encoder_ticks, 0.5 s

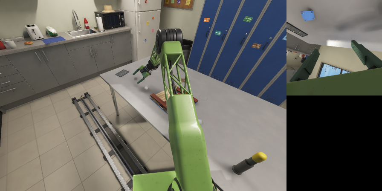R joints 0 56 80 58 58 19, 1024 172 89, 5 73 -68, -83 -35 -43, 101. Torso joints 580. Base. Head -5 42. Camera 24 187 748, 74 -7 -67, -9 -100 0
2051,2682,2957,2713,2713,2262,101,580,0,0,2048,1990,2526

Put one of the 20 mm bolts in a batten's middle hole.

2022,2747,2855,2913,2645,2479,104,580,0,0,2048,1992,2527
